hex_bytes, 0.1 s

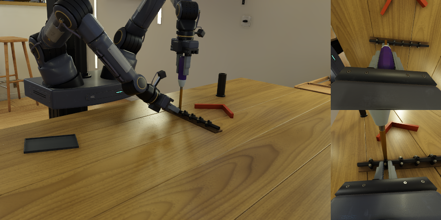R 55 374 1201, 68 53 51, 60 0 -80, 11. L 77 222 1216, -1 100 0, 60 1 -80, 31. Base. Camera 397, 1 30 95, 100 -5 0

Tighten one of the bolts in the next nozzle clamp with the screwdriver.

800800800800800800ED1800800800800800800FFF800800800
